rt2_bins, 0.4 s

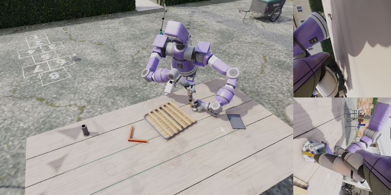R 484 232 170, 59 55 -59, -71 70 -5, 0, tips 71 93 79, 21 36 83, 4 38 72, -12 43 47. L 437 229 5, 38 -81 -45, 90 43 0, 0, tips 18 -41 106, 19 -54 107, 6 -45 63, -10 -43 56. Base. Camera 1595 383 1063, -69 -33 -64, -43 90 -1

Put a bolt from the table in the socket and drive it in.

0 128 127 132 128 128 128 255 128 128 128 128 128 128 128 128 128 128 128 128 128 128 128 128 128 128 255 128 128 128 128 128 128 128 128 128 128 128 128 128 128 128
